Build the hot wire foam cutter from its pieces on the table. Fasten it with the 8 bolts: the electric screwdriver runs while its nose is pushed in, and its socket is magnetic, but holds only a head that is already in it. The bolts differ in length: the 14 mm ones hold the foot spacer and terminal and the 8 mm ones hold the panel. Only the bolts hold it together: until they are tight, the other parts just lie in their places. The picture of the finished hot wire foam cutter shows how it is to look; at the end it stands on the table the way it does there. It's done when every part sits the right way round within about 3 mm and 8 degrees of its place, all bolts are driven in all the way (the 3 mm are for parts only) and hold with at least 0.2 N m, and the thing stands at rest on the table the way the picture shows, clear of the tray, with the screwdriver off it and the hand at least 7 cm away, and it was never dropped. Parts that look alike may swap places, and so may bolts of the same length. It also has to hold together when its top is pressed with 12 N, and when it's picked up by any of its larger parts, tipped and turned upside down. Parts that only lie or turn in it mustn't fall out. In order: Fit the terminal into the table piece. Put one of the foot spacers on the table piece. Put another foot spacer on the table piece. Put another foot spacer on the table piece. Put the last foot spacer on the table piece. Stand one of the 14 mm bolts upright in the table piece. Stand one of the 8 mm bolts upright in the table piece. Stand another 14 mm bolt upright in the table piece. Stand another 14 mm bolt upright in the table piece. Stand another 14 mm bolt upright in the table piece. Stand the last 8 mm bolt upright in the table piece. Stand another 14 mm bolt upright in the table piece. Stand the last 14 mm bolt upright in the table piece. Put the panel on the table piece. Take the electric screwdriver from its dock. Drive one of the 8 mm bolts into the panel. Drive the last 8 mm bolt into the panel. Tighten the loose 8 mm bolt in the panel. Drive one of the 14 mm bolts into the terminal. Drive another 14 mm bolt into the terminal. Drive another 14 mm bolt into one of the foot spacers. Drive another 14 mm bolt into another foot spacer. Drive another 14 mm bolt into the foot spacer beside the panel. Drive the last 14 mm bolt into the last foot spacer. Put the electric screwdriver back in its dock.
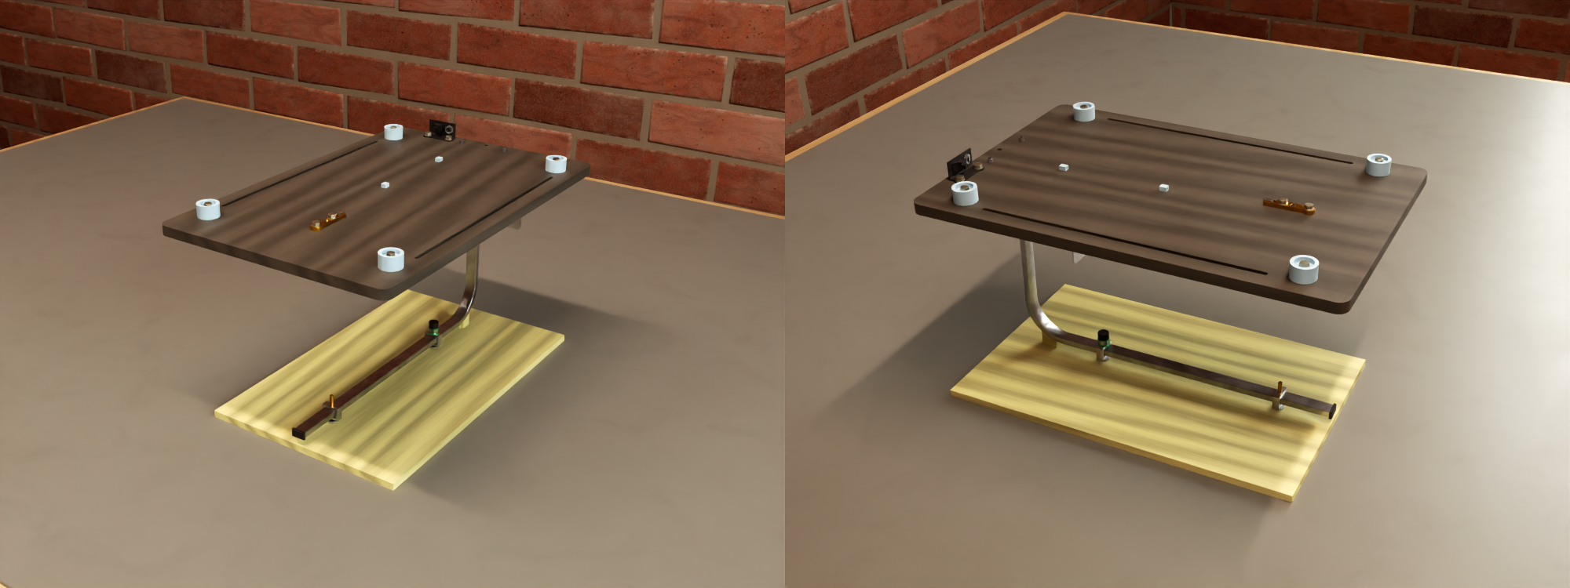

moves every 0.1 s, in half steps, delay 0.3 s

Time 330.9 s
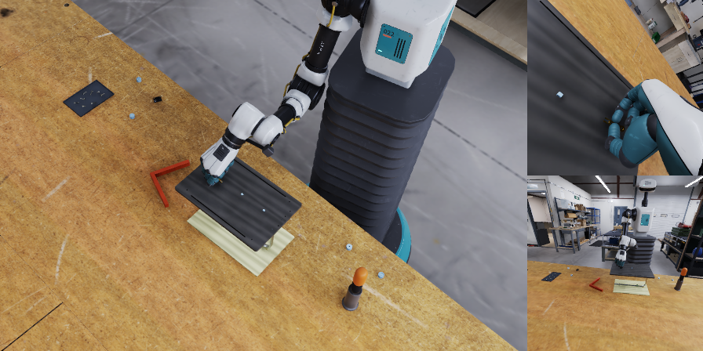C555 R485884517487599509435498424000t518536606i519553608m507544568r490541561l479541554e552865590

hold
hold
hold
hold
hold
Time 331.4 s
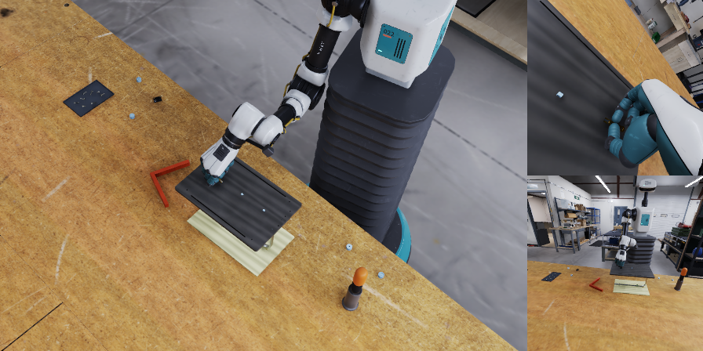C555 R485884517487599509435498424000t518536606i519552608m507544568r490541561l479541554e552865590

hold
hold
hold
hold
hold
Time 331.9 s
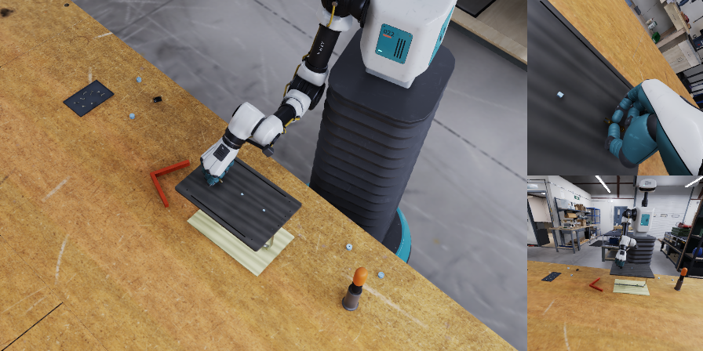C555 R485884517487599509435498424000t518536606i519552608m507544568r490541561l479541554e552865590

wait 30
R502498500498500498500
R502500500493500495500
R500500500493500493500
R498500498493502493500
R498500498493502493500
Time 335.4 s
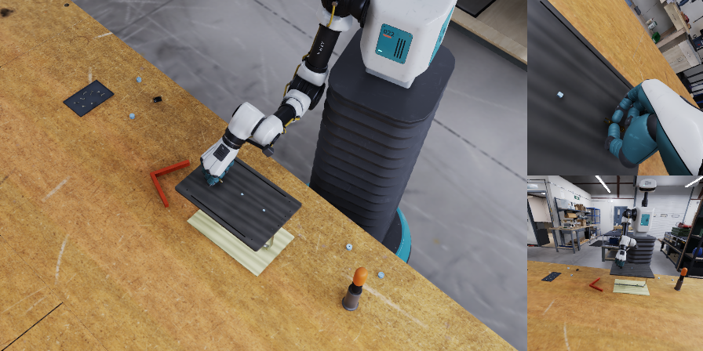C555 R485884517487599508435498424000t518536606i519552608m507544568r490541561l479541554e552865590

R500500498493500493500
R500500500493500493500
R500498500493502493500
R498498500493502493500
R498500498495502492500
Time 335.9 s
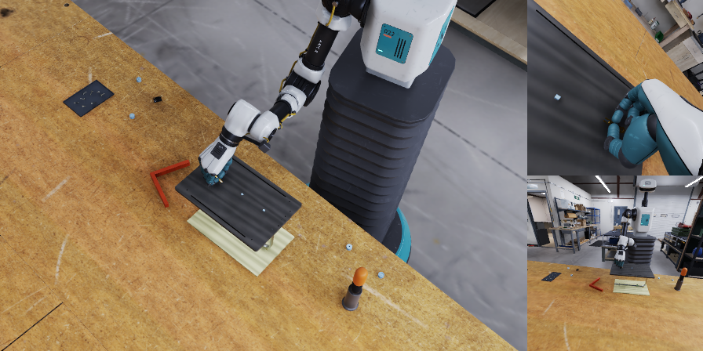C555 R485884517494600502434498425000t518536606i519552607m507544568r490541561l479541554e548865594

R498500500495500492500
R498500500493500493500
hold
hold
Rt499503499
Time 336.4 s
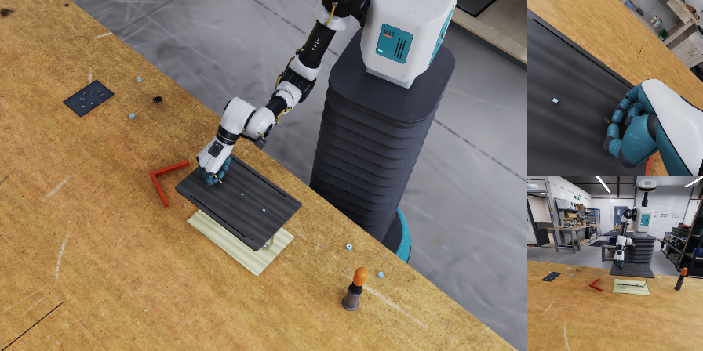C555 R485884517501600497433498426000t519535607i519552607m507544568r490541561l479541554e545864597

hold
hold
R498498500
R498500500
hold
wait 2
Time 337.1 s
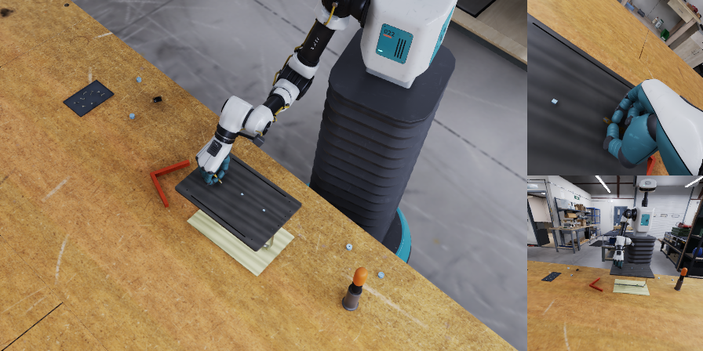C555 R485884517503600495433498426000t519535607i519551607m507544568r490541561l479541554e543864599

hold
Rt498503499
hold
hold
hold
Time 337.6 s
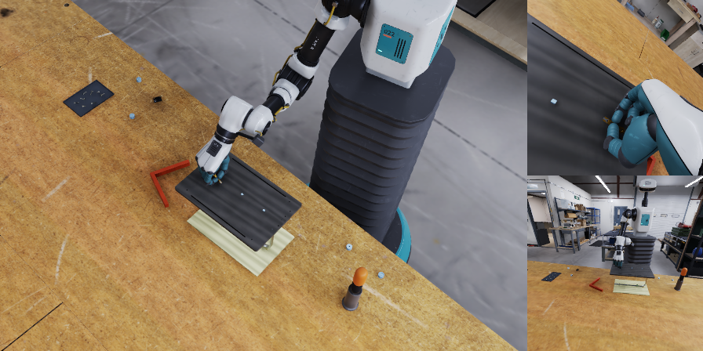C555 R485885517503600495433498426000t519536606i519551607m507544568r490541561l479541554e543864599

hold
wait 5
Ri500499500
hold
hold
R500500502
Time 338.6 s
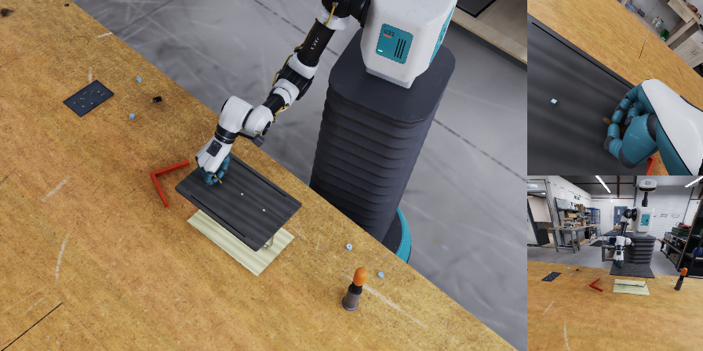C555 R485885517503600495433498426000t518536606i519551607m507544568r490541561l479541554e543864599

hold
R500500500t499503499
R498500498
hold
hold
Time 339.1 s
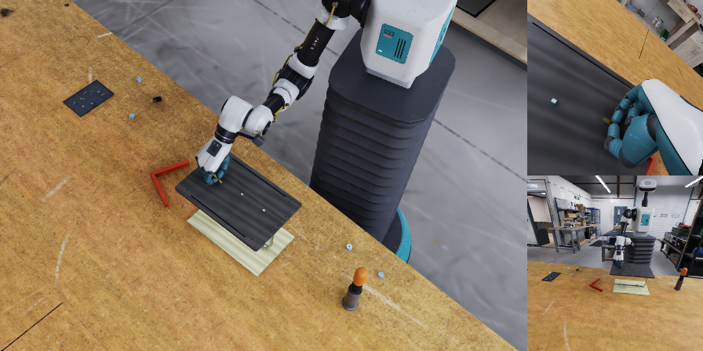C555 R485884517503600495433498426000t518536606i519552608m507544568r490541561l479541554e543864599

R500500502
hold
hold
hold
hold
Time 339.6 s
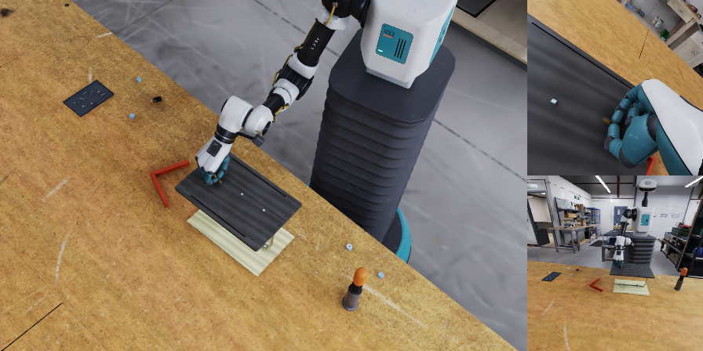C555 R485884517503600495433498426000t518536606i519552608m507544568r490541561l479541554e543864599

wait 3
R498500500
hold
R498500498
R498500500
hold
R500500502
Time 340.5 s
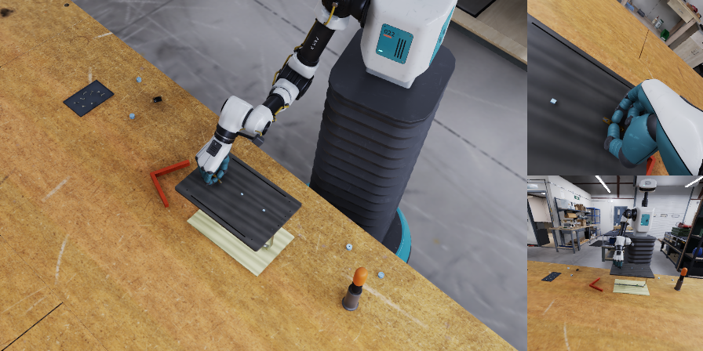C555 R485884517503600495433498426000t518536606i519552608m507544568r490541561l479541554e543864599

R500500502
hold
hold
R498498500
R498500498
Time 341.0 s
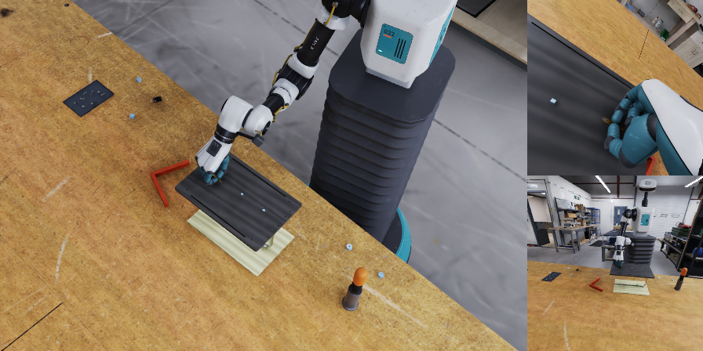C555 R485884517503600495433498426000t518536606i519552608m507544568r490541561l479541554e543864599

R498500500
hold
hold
hold
hold
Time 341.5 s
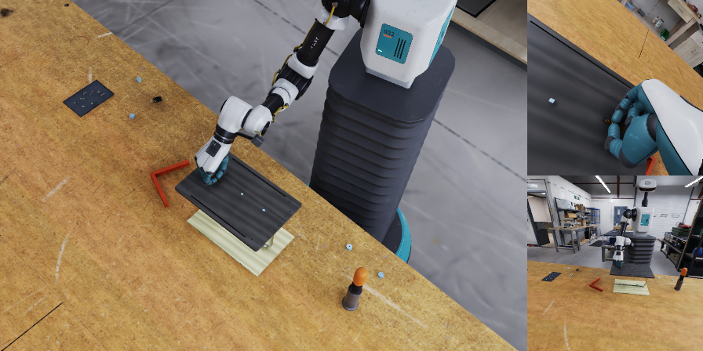C555 R484885517503600495433498426000t518536607i519552608m507544568r490541561l479541554e543864599

R502496500
hold
hold
hold
hold
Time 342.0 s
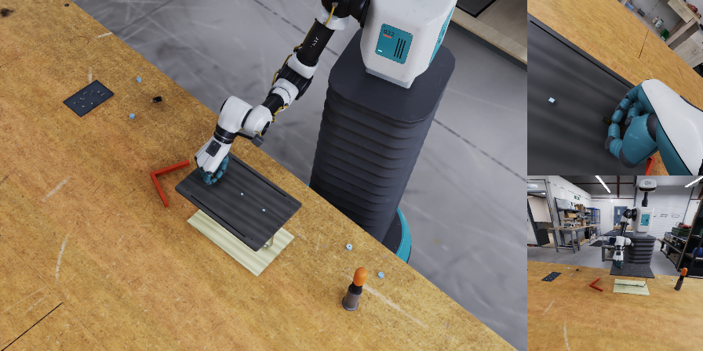C555 R484885517502600495433498426000t517536607i519552608m507544568r490541561l479541554e543864599

Rt500501499i500499499
Rt500499500i500501500
Rt500497500i500503500
Rt500495501i499505500
Rt500496500i499508500m500500502r500500502l500500502
Rt500499500r500499503l500498503
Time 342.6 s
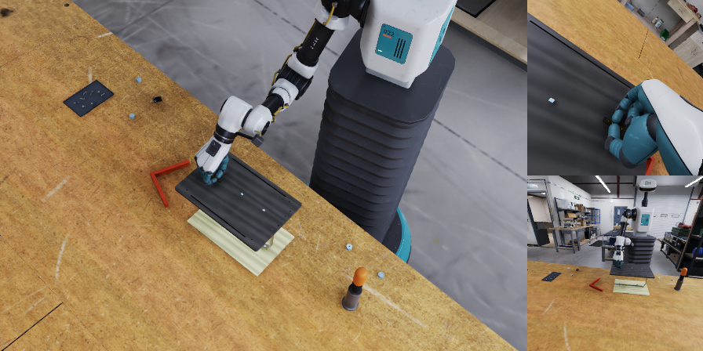C555 R484885517502600495433498426000t517536606i519553608m507544568r490541561l479541554e543864599

Rm500500502
Rm499500502r500499503l500499503
R502494500m499499504
R502490500
R502484500m500500502r500500501
R504478500m500500501
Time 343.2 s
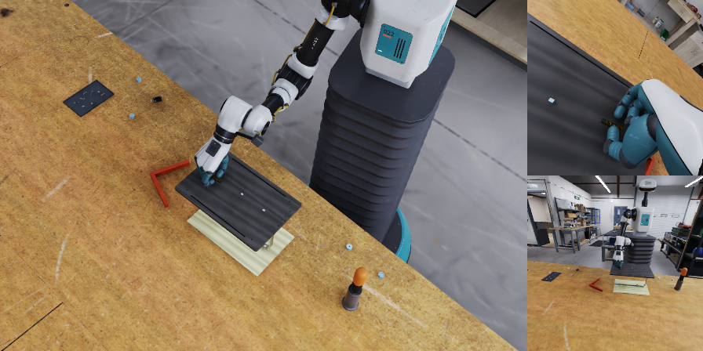C555 R484885517502600495433498426005t517532607i518561608m507544570r490540564l478539558e543864599

R500468502502500504500
R496460504505500508500
R497468506505502508500
hold
R502494500502500502500
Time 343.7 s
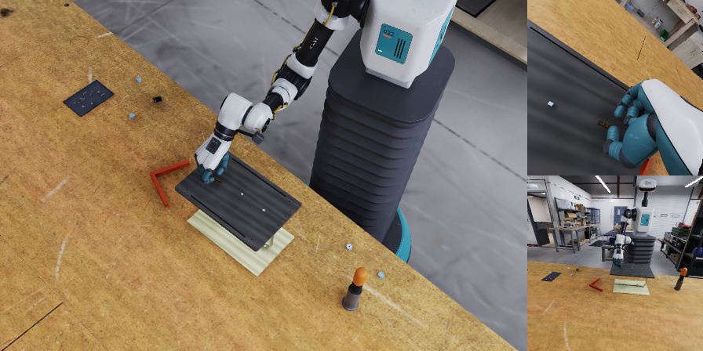C555 R484881517502600495433497426005t517532607i518562608m506543574r490540566l478539559e542863598

R502496500
hold
hold
hold
hold
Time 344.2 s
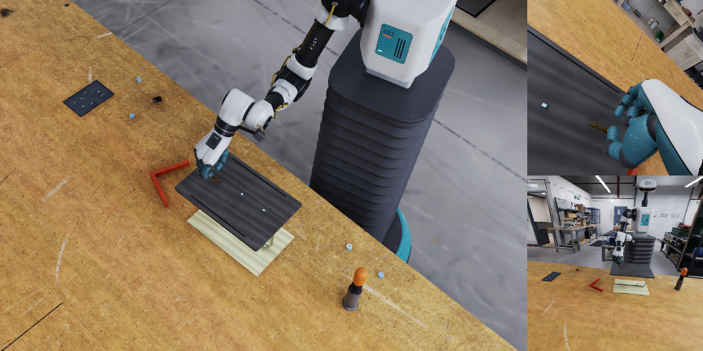C555 R483877518498600498433497426005t517532607i518562608m506543574r490540566l478539559e541863596

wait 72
R502496500t500498500i499502500
R495482509500502500500t500493500i499507499
R484460522500504498500
R464460544502506498500
R448478564504510496500
R440504579506514495500
R440516583505514493500
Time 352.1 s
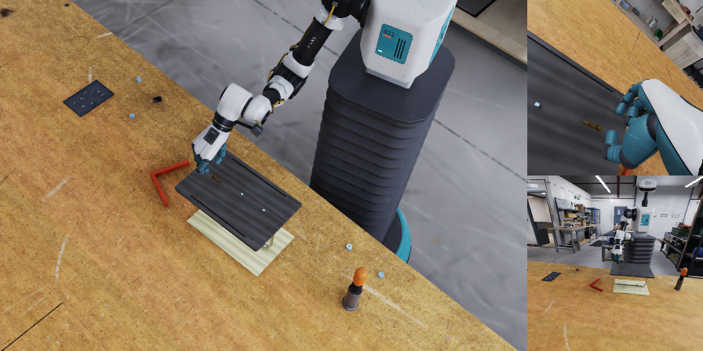C555 R481872521499600498432498427014t517526607i517568608m506543574r490540566l478539559e538862598

R442528581503514494500
R440534577504516496500
R441540573504516498500
R443546572502516498500
R447554570502516498500
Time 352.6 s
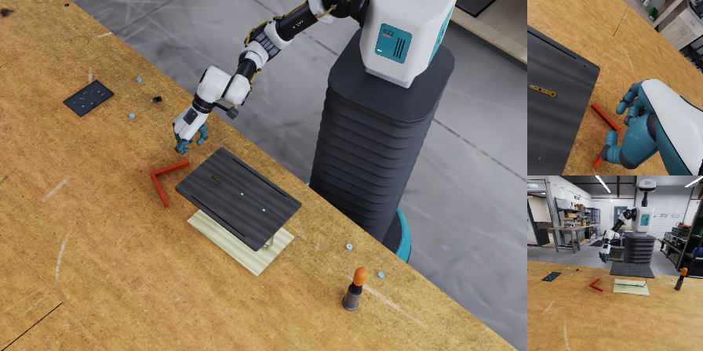C555 R466876541504600502424504435015t517525607i517569607m506543574r490540566l478539559e519849623

R448558564500516498500
R448564562500516500500
R450566560500514500500
R459562553500512502500
R466554544500510502500
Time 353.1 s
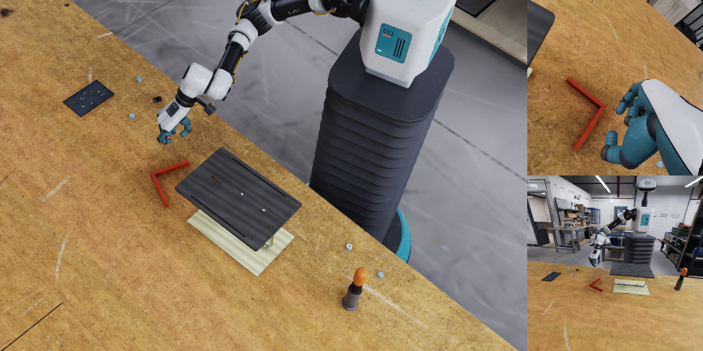C555 R452890558507600502416507447015t517525607i517569607m506543574r490540566l478539559e512836638

R477542531500508502500
R484532522500506502500
R493520513500504502500
hold
hold
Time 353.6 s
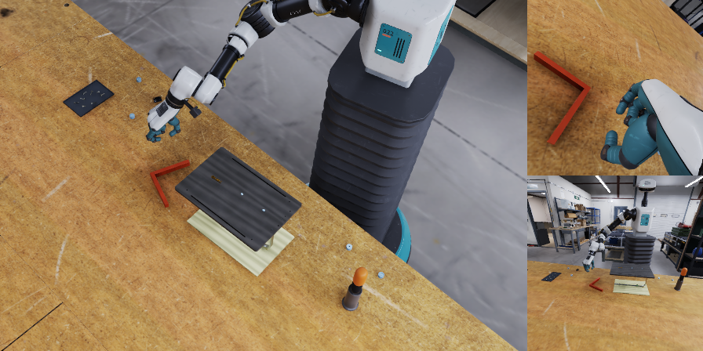C555 R442904570507600502411507455015t517525607i517569607m506543574r490540566l478539559e515838639

hold
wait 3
B499495500
B497487500
B494478500
B493472500
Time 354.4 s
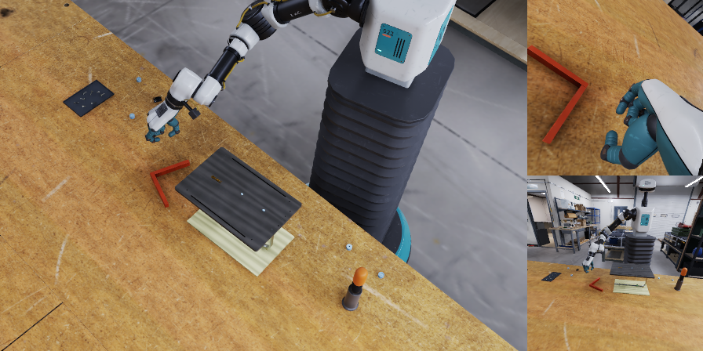C555 R442906571506600502411506456015t517525607i517569607m506543574r490540566l478539559e516839638

B492468500
B492468500
R504494498 B493472500
B495478500
B497487501
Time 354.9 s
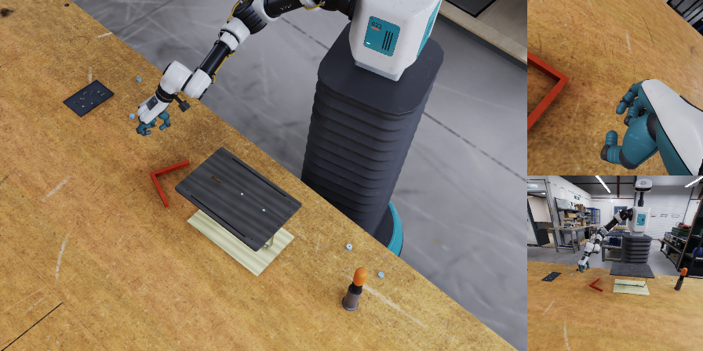C555 R432906579506600501411506456015t517525607i517569607m506543574r490540566l478539559e507839646

hold
hold
hold
hold
hold
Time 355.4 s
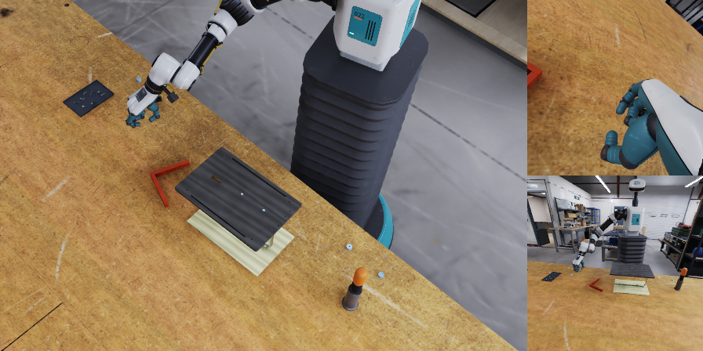C555 R425906586506600501411506455015t517525607i517569607m506543574r490540566l478539559e499839653

hold
hold
hold
hold
hold
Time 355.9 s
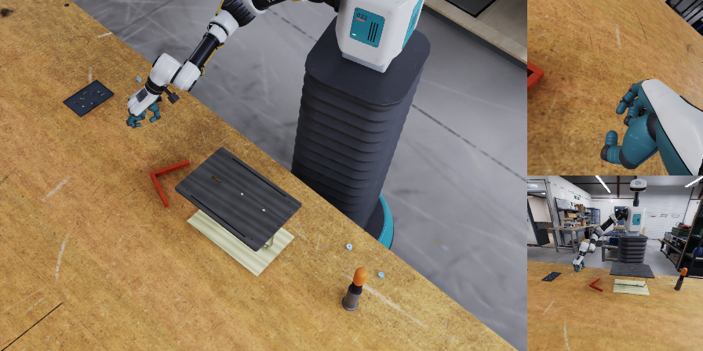C555 R425906586506600502411506455015t517525607i517569607m506543574r490540566l478539559e499839653

hold
hold
hold
hold
hold
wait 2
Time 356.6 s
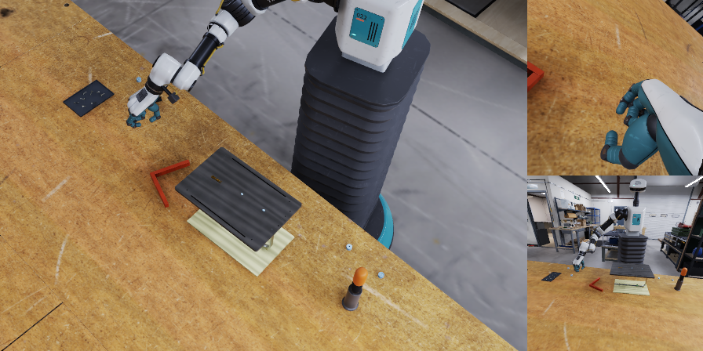C555 R425906585506600502411506455015t517525607i517569607m506543574r490540566l478539559e499839653

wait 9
R497500506500502500500
R490504517500504500500
R478512539500506502500
R468522560498510504500
R460528575498514504500
R456528581498514504500
R458528575499514506500
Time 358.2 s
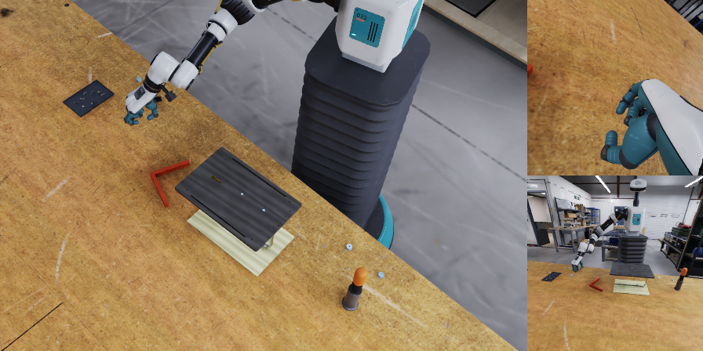C555 R422908591505600501409505458015t517525607i517569607m506543574r490540566l478539559e499838654

R463528566499512506500
R471524549499510506500
R483520534500506504500
R492518517
R497514506500502502500
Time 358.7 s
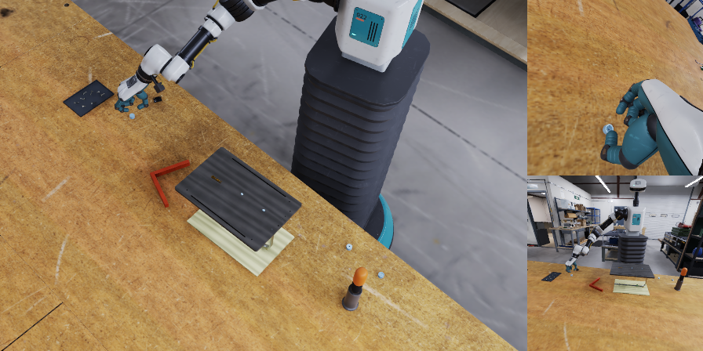C555 R411916609502600499405501469015t517525607i517569607m506543574r490540566l478539559e499837656

R500510500
R502504500
hold
hold
hold
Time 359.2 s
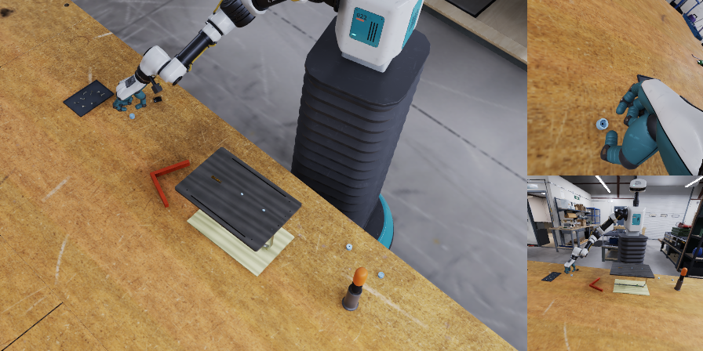C555 R409921613500600499404500471015t517525607i517569607m506543574r490540566l478539559e500840652

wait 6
R502504496
R503514492
R505522489502500500500
R505522491
R503516494
R504512496
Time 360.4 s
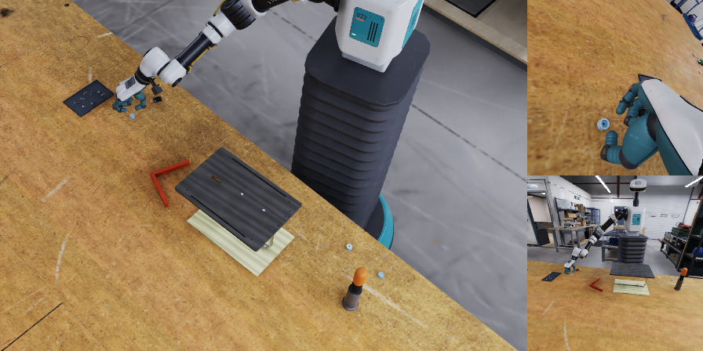C555 R409922612500600499404500471015t517525607i517569607m506543574r490540566l478539559e500841650

R504508498
R504506500
hold
hold
hold
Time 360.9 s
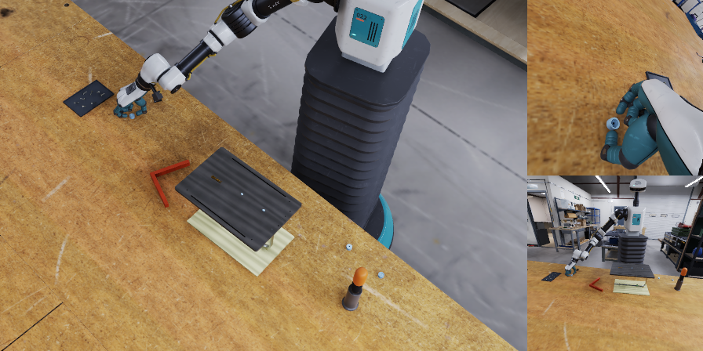C555 R409927611500600500404500471015t517525607i517569607m506543574r490540566l478539559e501845645

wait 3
R502498500
hold
R502498498
R502498498
hold
R504498500
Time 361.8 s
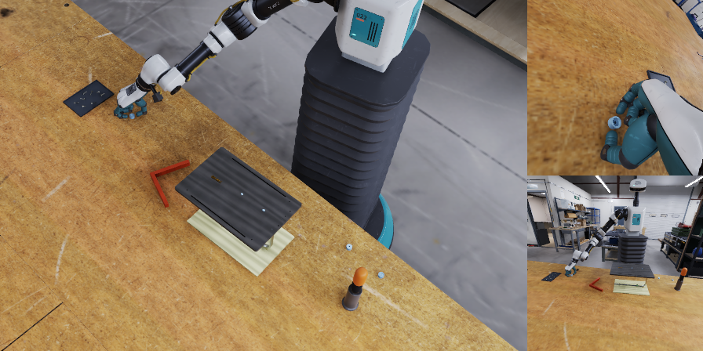C555 R409928611500600500404500471015t517525607i517569607m506543574r490540566l478539559e501845644

R504498500
hold
R504498498
R504500498
R502496500
Ri500500501
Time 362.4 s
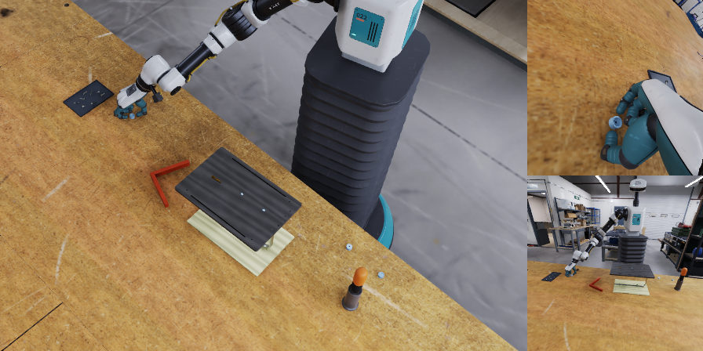C555 R409929611500600500404500471015t517525607i517569607m506543574r490540566l478539559e501845643

hold
R504496498
hold
hold
Rt500504500i500496500
Rt500505500i500495500
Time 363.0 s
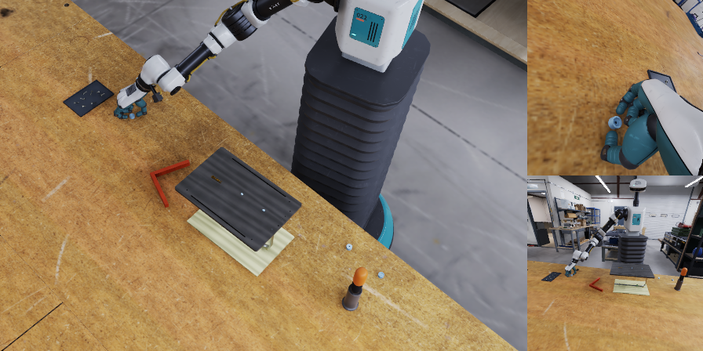C555 R409929611500600500404500471015t517525607i517568608m506543574r490540566l478539559e501845643

hold
Ri500495500
Rt500502500i500495500
Ri500495500
Rt500503500i500495500
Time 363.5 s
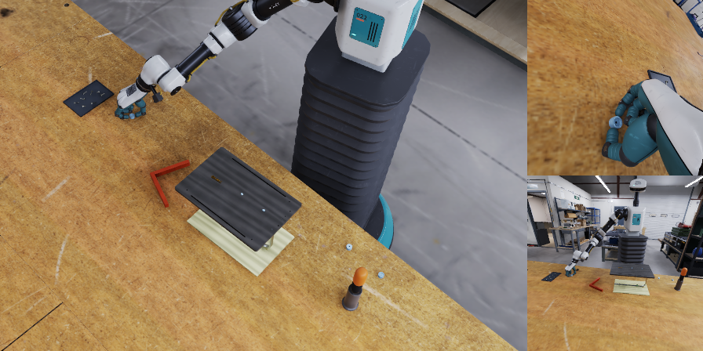C555 R409929611500600500404500471009t517530607i518564608m506543574r490540566l478539559e501846644

Rt500500499i500499499
Rt501502498i501497498m500500498r500500498l501500499
Rt501503498m500500497r500500497l501501497
Rt501505498i501495498m500500497
Rm500500497r500500497l501500497
